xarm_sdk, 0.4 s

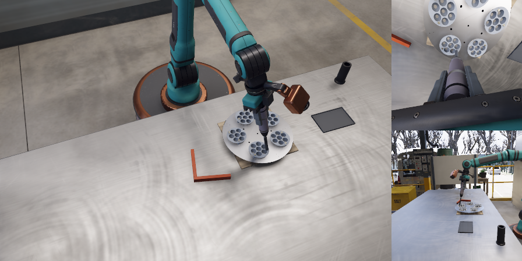R 647 297 201, 12 26 -96, -81 58 6, 32. Base. Camera 1384 87 1046, -63 -1 -78, -2 100 0
arm.set_servo_cartesian([647.0, 297.0, 200.6, 176.3, 16.3, -126.7])
arm.set_gripper_position(251)
base.move(0.0, 0.0, 0.0)

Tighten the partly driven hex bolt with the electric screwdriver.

arm.set_servo_cartesian([637.7, 274.5, 195.1, 174.3, 23.1, -127.8])
arm.set_gripper_position(5)
base.move(0.1, -0.1, 0.0)
